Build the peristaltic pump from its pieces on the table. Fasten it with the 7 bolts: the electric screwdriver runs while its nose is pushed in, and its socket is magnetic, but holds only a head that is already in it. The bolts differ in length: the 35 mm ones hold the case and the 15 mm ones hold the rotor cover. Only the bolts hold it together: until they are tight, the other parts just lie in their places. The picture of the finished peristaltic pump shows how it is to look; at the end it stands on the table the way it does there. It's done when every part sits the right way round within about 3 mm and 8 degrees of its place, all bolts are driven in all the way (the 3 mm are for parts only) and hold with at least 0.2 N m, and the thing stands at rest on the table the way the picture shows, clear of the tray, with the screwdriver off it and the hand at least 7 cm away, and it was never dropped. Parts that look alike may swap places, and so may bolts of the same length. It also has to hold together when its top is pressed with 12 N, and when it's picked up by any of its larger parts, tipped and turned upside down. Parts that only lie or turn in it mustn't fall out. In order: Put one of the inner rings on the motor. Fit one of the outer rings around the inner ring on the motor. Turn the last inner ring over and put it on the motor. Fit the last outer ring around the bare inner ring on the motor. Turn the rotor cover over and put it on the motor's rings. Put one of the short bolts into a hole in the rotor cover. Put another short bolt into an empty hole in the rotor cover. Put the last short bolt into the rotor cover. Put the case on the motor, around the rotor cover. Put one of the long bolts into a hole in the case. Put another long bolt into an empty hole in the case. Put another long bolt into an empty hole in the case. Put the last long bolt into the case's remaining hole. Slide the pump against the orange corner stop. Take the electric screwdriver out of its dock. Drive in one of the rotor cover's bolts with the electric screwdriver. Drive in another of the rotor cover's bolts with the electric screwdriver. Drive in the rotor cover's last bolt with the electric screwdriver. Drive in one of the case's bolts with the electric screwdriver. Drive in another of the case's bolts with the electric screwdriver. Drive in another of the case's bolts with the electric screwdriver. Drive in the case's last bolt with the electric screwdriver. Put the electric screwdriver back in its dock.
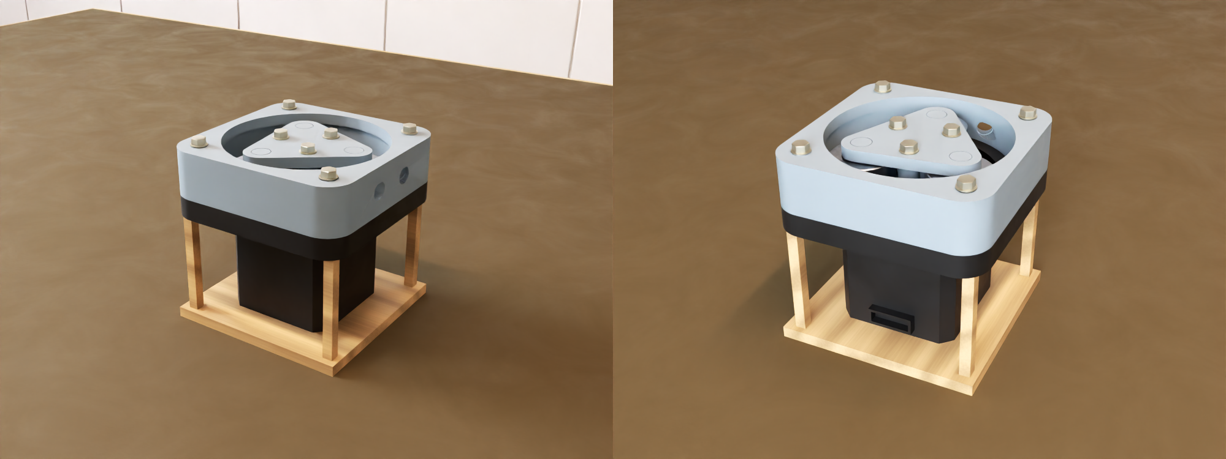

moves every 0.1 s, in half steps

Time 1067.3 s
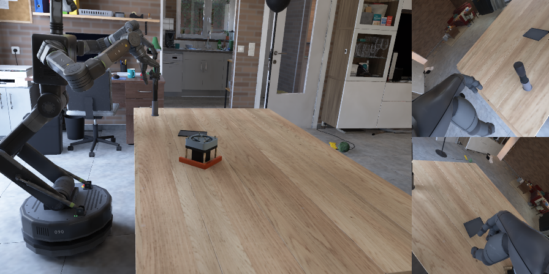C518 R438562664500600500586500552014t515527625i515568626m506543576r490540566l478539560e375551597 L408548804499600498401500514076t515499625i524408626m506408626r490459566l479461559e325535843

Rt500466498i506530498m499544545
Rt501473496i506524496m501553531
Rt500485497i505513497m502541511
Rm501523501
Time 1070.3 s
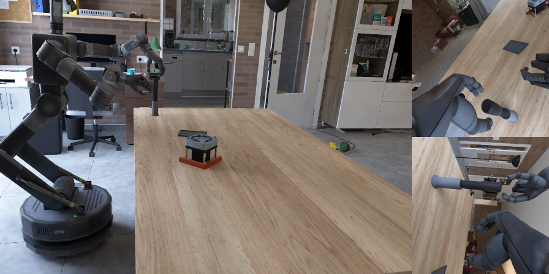C518 R422585723583551477537481591052t515514624i523580625m506580625r490540566l479539560e387577635 L427567765500600499405500530056t515489624i524418626m506418625r490459566l479461559e353543827

R457518582483484469500
R455518583484484470500
R451518585484482470500e497514578
R449518584484482470500
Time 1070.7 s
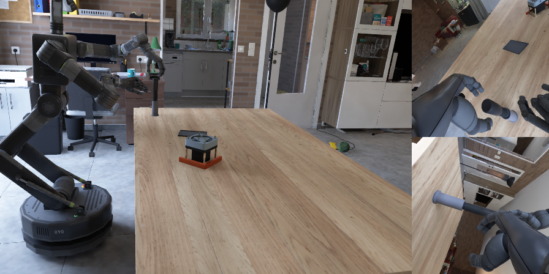C518 R413589741594530482522487597052t515514624i523580625m506580625r490540566l479539560e388581652 L427567765500600499405500530056t515489624i524418626m506418625r490459566l479461559e353543827

R449520581483484469500
R452522576485484473500e489508572
R462520569487486476500
R478518556489488480500
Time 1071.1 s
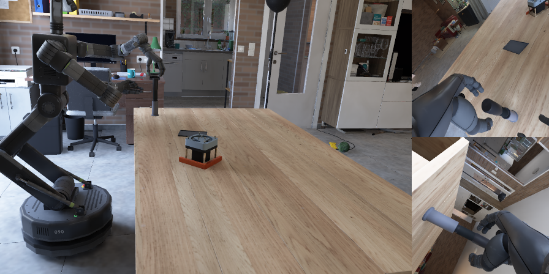C518 R404593758599508490510495599052t515514624i523580625m506580625r490540566l479539560e386583667 L427567765500600499405500530056t515489624i524418626m506418625r490459566l479461559e353543827

R498518542490492486500
R515518527492494490500
R533518513496496495500
R539516503e510488492
